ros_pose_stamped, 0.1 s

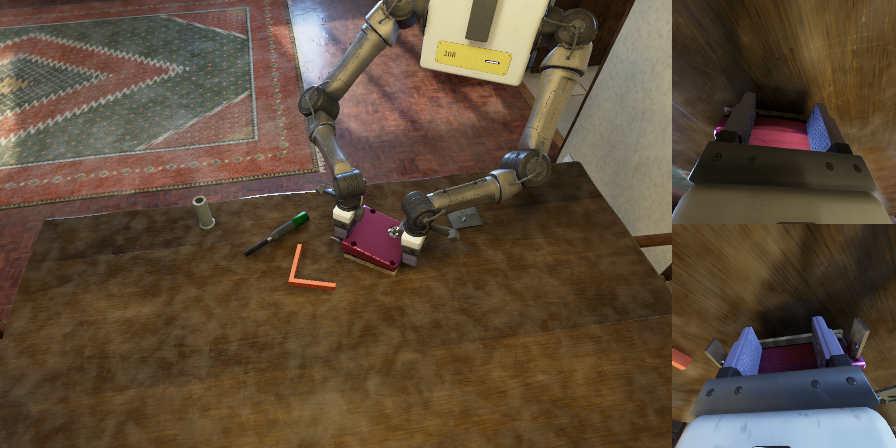R 541 -213 41, 0 -2 -100, -100 8 0, 64. L 558 0 40, 1 6 -100, 100 -8 0, 64. Base. Camera 1345 86 1095, -59 -24 -77, -37 93 -1
right_pose: {position: {x: 0.5406, y: -0.2126, z: 0.0410}, orientation: {x: 0.678, y: -0.735, z: 0.010, w: 0.008}}
right_gripper: {position: 0.0638}
left_pose: {position: {x: 0.5585, y: 0.0003, z: 0.0405}, orientation: {x: -0.734, y: -0.679, z: -0.024, w: 0.021}}
left_gripper: {position: 0.0644}
base: {forward: 0.0000, left: 0.0000, turn_left: 0.000}

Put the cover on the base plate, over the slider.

right_pose: {position: {x: 0.5409, y: -0.2029, z: 0.0390}, orientation: {x: 0.679, y: -0.734, z: 0.008, w: 0.001}}
right_gripper: {position: 0.0637}
left_pose: {position: {x: 0.5566, y: -0.0109, z: 0.0405}, orientation: {x: -0.737, y: -0.675, z: -0.014, w: 0.012}}
left_gripper: {position: 0.0640}
